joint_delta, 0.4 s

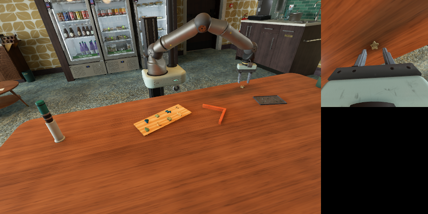R joints -41 58 38 77 -38 57 -69, 322 559 43, 0 0 -100, -42 -91 0, 48. Torso joints 471. Base. Camera 1218 -214 522, -84 15 -53, 22 97 -8

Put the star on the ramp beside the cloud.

R505517495497490487482493 B500500500
